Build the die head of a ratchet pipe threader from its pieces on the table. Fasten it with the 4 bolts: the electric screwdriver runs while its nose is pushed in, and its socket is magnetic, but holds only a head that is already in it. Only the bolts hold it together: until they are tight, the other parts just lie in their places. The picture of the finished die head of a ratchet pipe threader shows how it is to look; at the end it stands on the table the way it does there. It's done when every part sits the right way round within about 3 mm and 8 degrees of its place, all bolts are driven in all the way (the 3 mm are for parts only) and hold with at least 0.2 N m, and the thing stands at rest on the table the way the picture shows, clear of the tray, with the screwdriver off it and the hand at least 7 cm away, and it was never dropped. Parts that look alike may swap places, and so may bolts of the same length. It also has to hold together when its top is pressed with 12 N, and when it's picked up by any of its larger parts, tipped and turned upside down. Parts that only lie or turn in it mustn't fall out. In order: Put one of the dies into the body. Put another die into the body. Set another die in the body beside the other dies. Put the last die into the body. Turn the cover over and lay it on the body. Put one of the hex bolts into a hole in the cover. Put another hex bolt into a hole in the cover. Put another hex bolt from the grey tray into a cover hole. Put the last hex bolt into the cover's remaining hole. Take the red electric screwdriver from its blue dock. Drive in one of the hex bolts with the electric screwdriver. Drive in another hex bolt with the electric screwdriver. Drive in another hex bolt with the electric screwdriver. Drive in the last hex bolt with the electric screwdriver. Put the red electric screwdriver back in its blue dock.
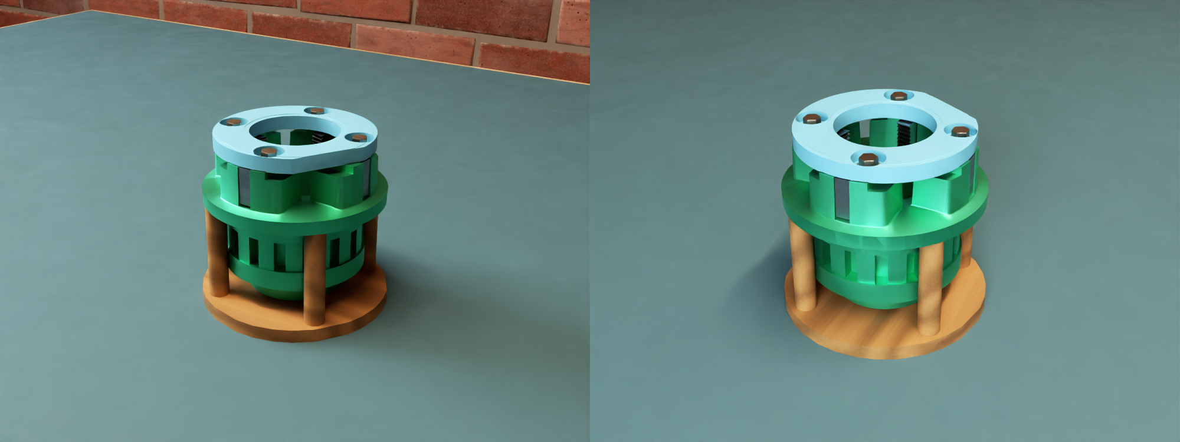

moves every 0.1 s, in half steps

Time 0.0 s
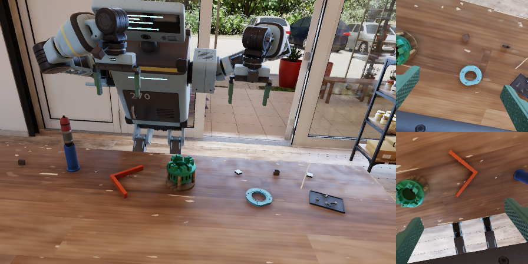C526 R441567450500600500400500504110e378546479 L548575466500600500600500496110e586534532

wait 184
B500501500
B500504500
B500510500
B500517501
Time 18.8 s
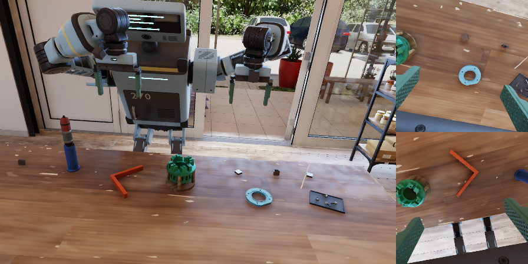C526 R442567450500600500400500504110e379546479 L549575466501600500600499496110e587534532

B500523501
B501527501
B501531501
B501533501
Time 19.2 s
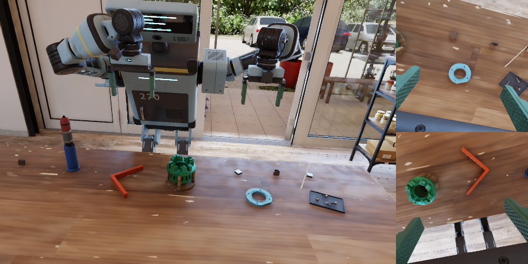C526 R454567449500600500400500504110e391546478 L561575465500600500600500496110e599534531

B500535501
B500536501
B501535501
B501533501
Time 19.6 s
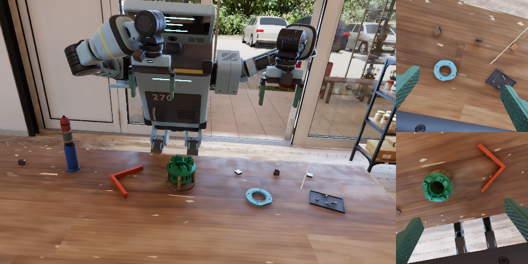C526 R470567449500600500400500503110e406546477 L577575465500600500600500496110e614534531

B501530501
B500527500
B500522500
B500517500
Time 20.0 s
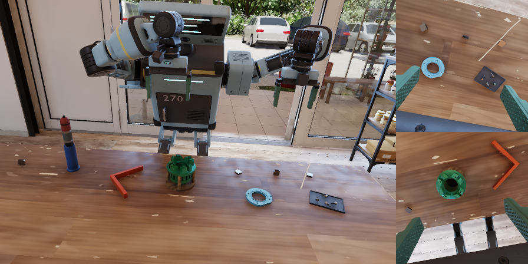C526 R482567448500600500400500503110e418546476 L589575464500600500600500496110e626534531

B500510501
B500505500
hold
hold
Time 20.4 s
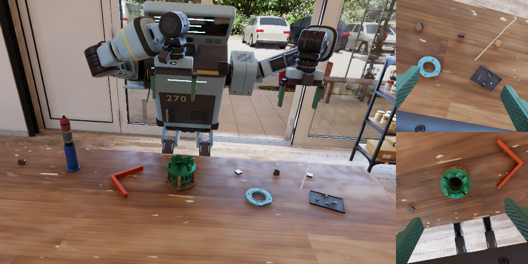C526 R485567448500600500400500503110e421546476 L592575464500600500600500496110e629534531

hold
hold
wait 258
R500498500 L500498500
R500486500 L500486500e496476506
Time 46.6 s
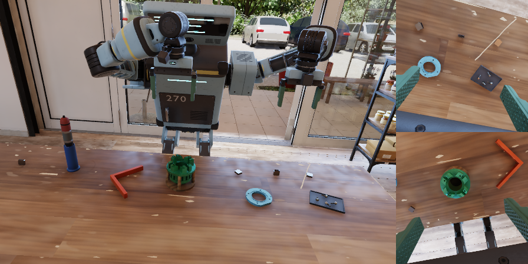C526 R484567448500600500400500503110e421546476 L592575464500600500600500496110e629534531

R500468502498500500500 L500468502498500500500e490450512
R500452504e502452508 L500452502e488432516
R500444502e504446510 L500444502e488424512
R500440500e506438512 L500440500e488418510
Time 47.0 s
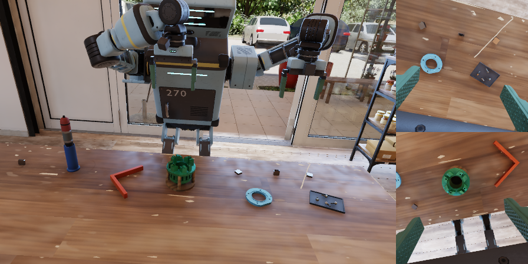C526 R484559448500600499400500503110e422537478 L592567464500600499600500496110e626521533

R500444500e504442512 L500444500e490420510
R500454500e504452510 L500454500e494428506
R500468498 L500468500e496442502
R500490496502500500500 L500488496502500500500
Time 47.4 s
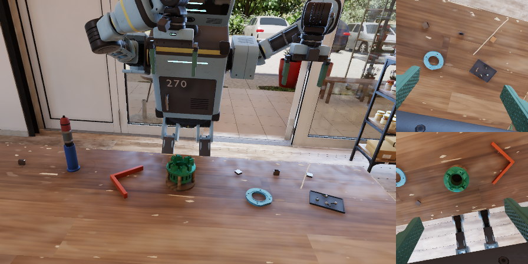C526 R484547448500600499400500503110e423526480 L592555464500600499600500497110e623506535

R500504496 L500502496
hold
hold
hold
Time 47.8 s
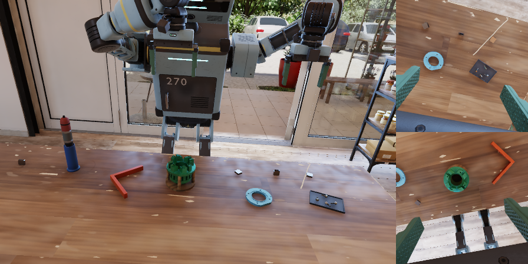C526 R484548447500600500400500503110e423526480 L592556464500600500600500497110e623505534

hold
hold
L500500500
hold
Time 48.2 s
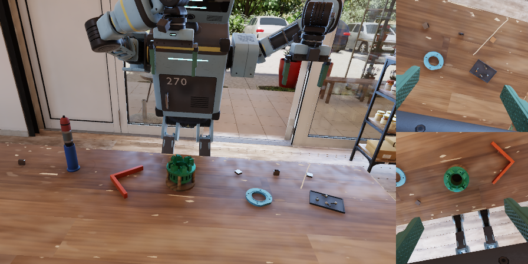C526 R484548447500600500400500503110e423526480 L592556464500600500600500497110e623505534

hold
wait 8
R498500500
R494502502500502500500
R484506502500504500495e478490506
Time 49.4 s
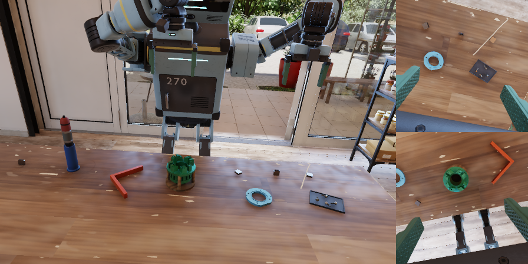C526 R484548448500600500400500504110e422526481 L592555464500600500600500497110e623505535

R460514506500510500500e450482513
R436520509500518500493e424478523
R414530513500524500500e406478533
R404528515500526500494e400476543
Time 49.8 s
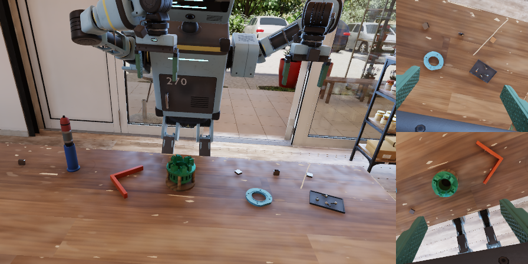C526 R472552449500600499401500516099e407522485 L592556464500600500600500497110e623505535

R400532515502528500500
R398536515502528500494e408516539
R398536513500528500500
R398534515500528500494
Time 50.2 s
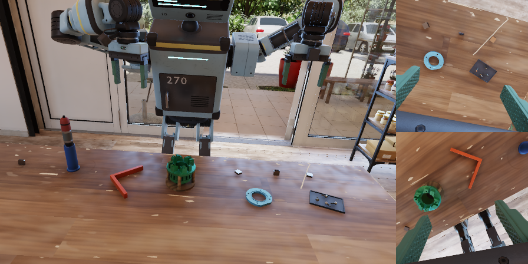C526 R450560452500600499407500536087e387523494 L592555464500600500600500497110e623504535

R400536515502526500500
R400534515500526500494
R400532515500528500500e433524557
R396532515500528500494
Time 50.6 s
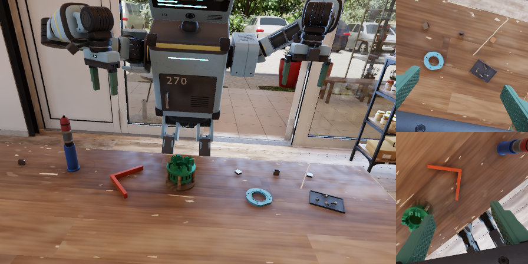C526 R425568456501600500417501556069e371530505 L592556464500600500600500497110e623505535

R398534513500528500500
R400538513500528502495
R402548511502526502500
R406554511502524500495
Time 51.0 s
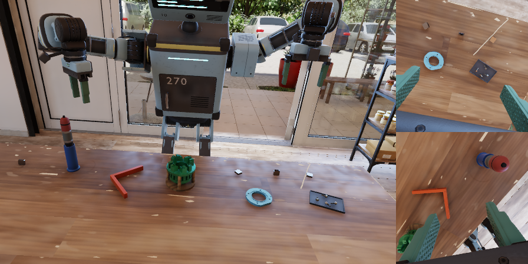C526 R407576458500600500428500570064e360537518 L592555464500600500600500497110e623505535

R412558513500524500500
R412562515500524502495e469526558
R414564515500524502500
R416562513500524500495
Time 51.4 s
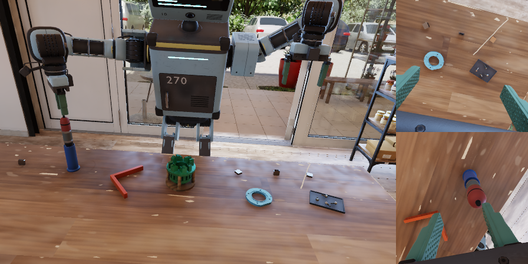C526 R388589461500600500442500581054e353543530 L592555464500600500600500497110e623504535

R414566513500524500500
R414562511498522500494
R414564511500524500500
R414564511500524502495
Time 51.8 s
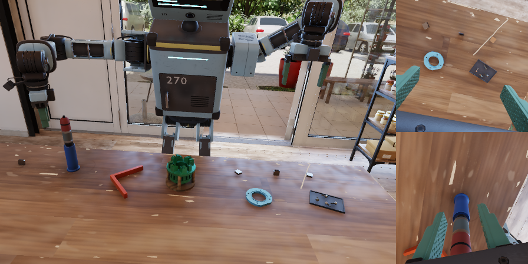C526 R367604464501600500459500591038e350548539 L592555464500600500600500497110e623504535

R414562511500524502500
R412562513498524500495
R412562513498524500500
R412562513500522500495
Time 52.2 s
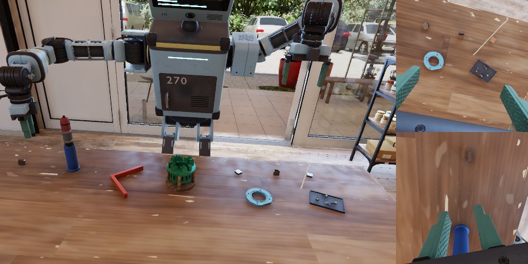C526 R348618467500600500476500597028e349551543 L592555464500600500600500497110e623504535

R418562511500522502500
R426564509500520502500
R444564507500516500500
R462562506500510500500
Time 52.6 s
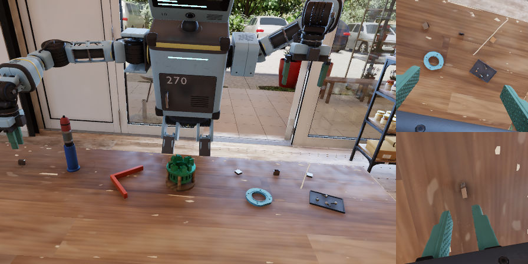C526 R335630469501600500488500599028e350554541 L592555464500600500600500497110e623504535

R478556502498506502500
R494544500498502502503e502504486
R500528500
R500510500500500500496
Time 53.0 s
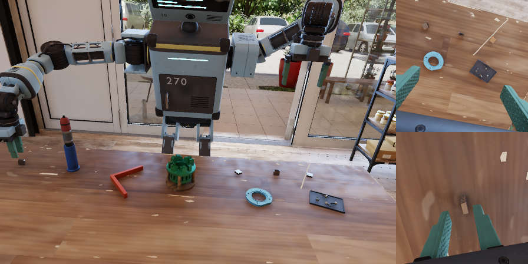C526 R332640469500600500491500600031e350556538 L592555464500600500600500497110e623505534

hold
hold
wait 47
R500502500
R500504500
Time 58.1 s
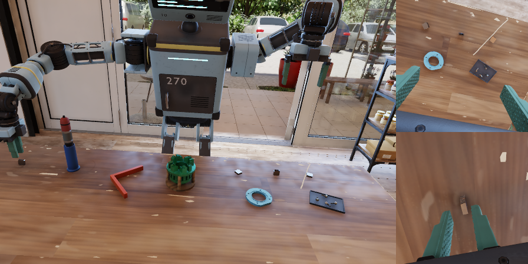C526 R332640469500600500491500600026e350556538 L592555464500600500600500497110e623505535

R502512502500502500500
R504518504
R504526504500502500500
R502528504
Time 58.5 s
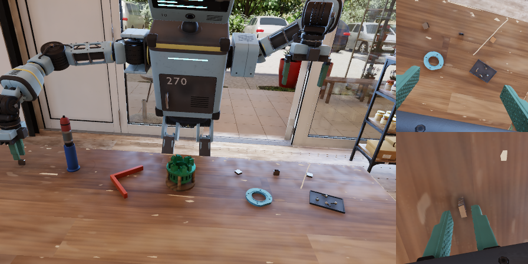C526 R333644470500600500492500600026e351557538 L592555464500600500600500497110e623505535

R502526502500502500500
R500520500
R500512500
R500506502
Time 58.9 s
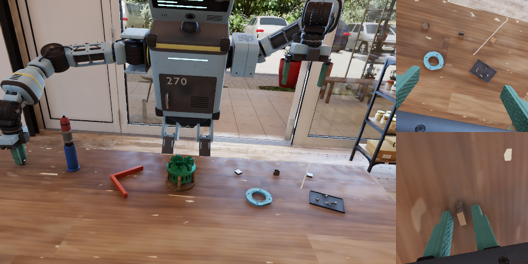C526 R333648470500600500493500600026e351558536 L592555464500600500600500497110e623505535

R500502500
hold
hold
R500500500500500500474
hold
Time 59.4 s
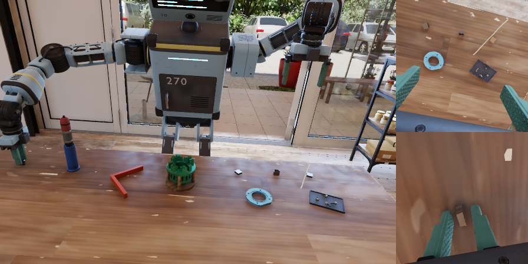C526 R333649470500600500493500600019e351558536 L592555464500600500600500497110e623505535

hold
R500500500
hold
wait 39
L502500500
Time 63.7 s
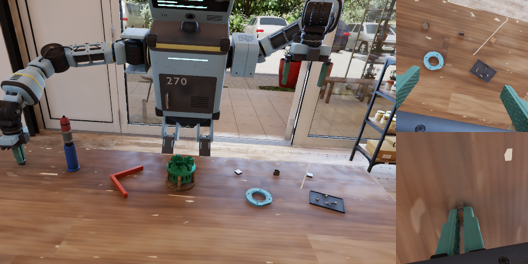C526 R333649470500600500493500600007e351558536 L592555464500600500600500497110e623505535

L506502502500502502500
L512504506498504506500e510510514
L516506508496504508500
L518508510496506510500e518518524
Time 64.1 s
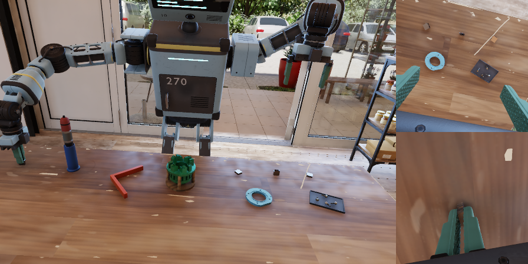C526 R333649470500600500493500600007e351558536 L593556465498600499600502495110e625507537

L520512510496508512500e518520526
L520518512494510516500e522526530
L518522512492514518500e526536532
L516524512490516520500e528542532
